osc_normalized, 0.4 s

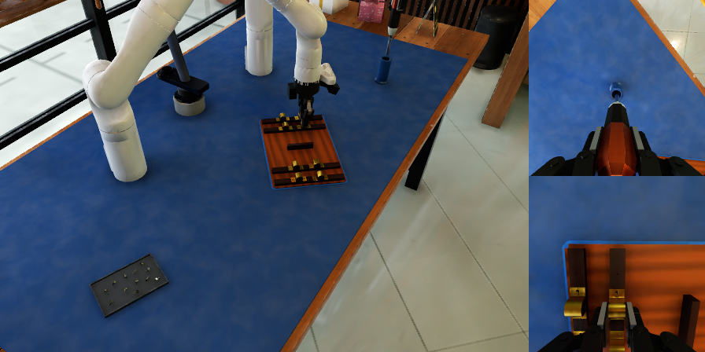R 376 103 807, 1 0 -100, 66 -75 0, 19. L 470 504 1053, 0 0 -100, 74 -67 0, 30. Camera 875 -877 1617, -40 60 -70, 83 55 0

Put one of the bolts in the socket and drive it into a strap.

[-0.002, -0.002, -0.003, 0.000, 0.000, 0.000, 0.30, -0.005, -0.182, 0.018, -0.059, 0.022, 0.000, 0.99]
